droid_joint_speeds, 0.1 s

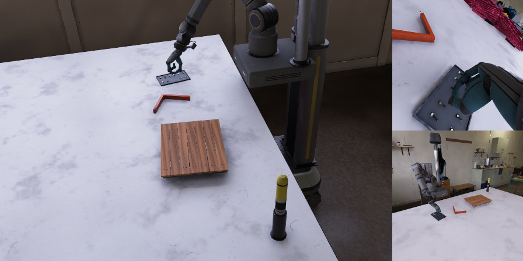R joints 61 45 38 116 30 10 -72, 459 -87 791, -11 19 -98, 98 20 -7, 0, tips 15 33 90, 17 44 91, 6 37 53. Torso joints 533. Base. Camera 617 1750 1802, -10 -80 -59, -98 17 -6

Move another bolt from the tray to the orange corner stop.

[0.00, 0.00, 0.00, 0.00, 0.00, 0.00, 0.00, 1.00, 0.000, 0.000, 0.000, 0.000, 0.000, 0.000, 0.000, 0.000, 0.000, 0.000, 0.000, 0.000, 0.00]
